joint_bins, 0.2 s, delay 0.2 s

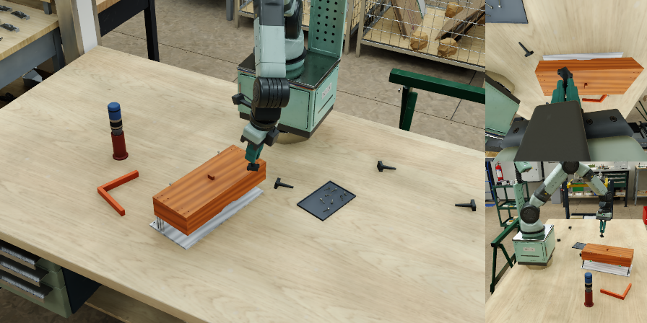R joints -15 38 10 102 -22 53 -45, 433 103 206, -8 -25 -96, 99 -10 -6, 7. Camera 1664 733 1239, -70 -38 -61, -47 88 0

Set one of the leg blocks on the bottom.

137 116 122 152 134 115 139 0
